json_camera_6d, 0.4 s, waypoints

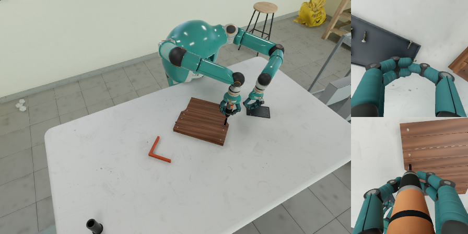R 299 -28 1206, 2 64 77, -93 -27 25, 25, tips 0 -22 145, 12 22 146, -12 19 146. L 481 -60 1390, -11 66 74, -98 5 -19, 0, tips 0 6 129, 12 -4 130, -12 -3 130. Base. Camera 1065, -1 -64 -77
{"right": {"position": [0.299, -0.028, 1.206], "rotation": [-0.368, 0.717, -0.592, -0.930, -0.271, 0.250], "gripper": 0.025, "thumb": [0.000, -0.022, 0.145], "index": [0.012, 0.022, 0.146], "middle": [-0.012, 0.019, 0.146]}, "left": {"position": [0.481, -0.060, 1.390], "rotation": [0.164, 0.748, -0.643, -0.981, 0.054, -0.188], "gripper": 0.000, "thumb": [0.000, 0.006, 0.129], "index": [0.012, -0.004, 0.130], "middle": [-0.012, -0.003, 0.130]}, "base": [0.000, 0.000, 0.000]}

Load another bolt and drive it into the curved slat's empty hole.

{"right": {"position": [0.299, -0.021, 1.214], "rotation": [-0.368, 0.716, -0.593, -0.930, -0.271, 0.250], "gripper": 0.010, "thumb": [0.000, -0.007, 0.139], "index": [0.012, 0.009, 0.142], "middle": [-0.012, 0.009, 0.142]}, "left": {"position": [0.444, -0.099, 1.365], "rotation": [0.059, 0.665, -0.745, -0.948, -0.196, -0.250], "gripper": 0.000, "thumb": [0.000, 0.004, 0.128], "index": [0.012, -0.003, 0.129], "middle": [-0.012, -0.001, 0.129]}, "base": [0.000, 0.000, 0.000]}
